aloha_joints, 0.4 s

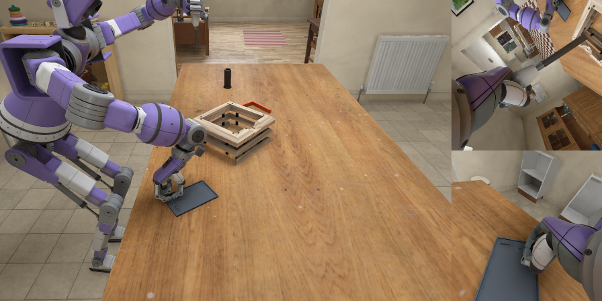R joints 121 52 -118 85 88 -98 -160, 455 -401 1, 14 -23 -96, -94 -34 -5, 0, tips 18 39 106, 20 52 108, 6 43 71, -10 40 63. L joints 130 65 -71 116 97 -26 -82, 577 122 460, 97 -23 -6, 23 97 3, 0, tips 35 -64 102, 20 -38 68, 6 -37 67, -9 -33 63. Torso joints 343. Base. Camera 605 -1076 638, 2 83 -56, 100 -2 1
[2.272, 1.138, -1.243, 2.016, 1.699, -0.448, -1.437, 0.00, 0.035, -0.064, 0.102, 0.020, -0.038, 0.068, 0.006, -0.037, 0.067, -0.009, -0.033, 0.063, 2.120, 0.899, -2.066, 1.483, 1.535, -1.704, -2.800, 0.00, 0.018, 0.039, 0.106, 0.020, 0.052, 0.108, 0.006, 0.043, 0.071, -0.010, 0.040, 0.063, 0.343, 0.000, 0.000, 0.000]

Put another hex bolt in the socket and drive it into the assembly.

[2.276, 1.136, -1.243, 2.014, 1.702, -0.455, -1.434, 0.00, 0.034, -0.065, 0.102, 0.020, -0.045, 0.059, 0.006, -0.046, 0.058, -0.010, -0.043, 0.052, 2.106, 0.859, -2.054, 1.437, 1.546, -1.704, -2.807, 0.00, 0.018, 0.042, 0.105, 0.020, 0.050, 0.107, 0.006, 0.043, 0.067, -0.010, 0.041, 0.060, 0.343, 0.000, 0.000, 0.000]
